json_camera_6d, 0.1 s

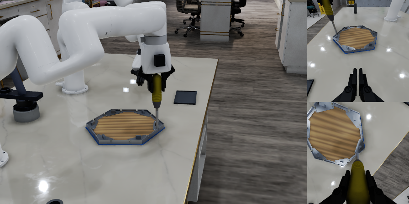R 11 -61 1242, 3 92 38, 96 -13 25, 34. L -57 -99 1571, -19 81 -56, -97 -7 22, 4. Camera 620, -2 -92 -39
{"right": {"position": [0.011, -0.061, 1.242], "rotation": [-0.278, -0.361, 0.890, 0.960, -0.132, 0.246], "gripper": 0.034}, "left": {"position": [-0.057, -0.099, 1.571], "rotation": [-0.136, -0.584, -0.800, -0.973, -0.073, 0.218], "gripper": 0.004}}

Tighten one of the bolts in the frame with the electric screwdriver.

{"right": {"position": [0.011, -0.065, 1.241], "rotation": [-0.377, -0.346, 0.859, 0.926, -0.170, 0.338], "gripper": 0.000}, "left": {"position": [-0.057, -0.099, 1.571], "rotation": [-0.136, -0.584, -0.800, -0.973, -0.073, 0.218], "gripper": 0.007}}
